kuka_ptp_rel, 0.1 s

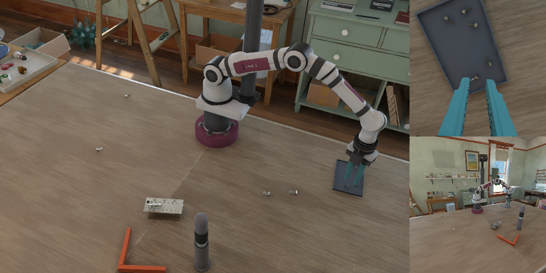R joints -84 58 66 -18 65 86, 52 519 808, 0 1 -100, 33 94 1, 22. Camera 989 458 1718, -66 -34 -67, -45 89 -1

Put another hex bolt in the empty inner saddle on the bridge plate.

PTP_REL {A1 0.00, A2 0.05, A3 -0.02, A4 0.12, A5 -0.28, A6 7.45}
GRIP(18.2)
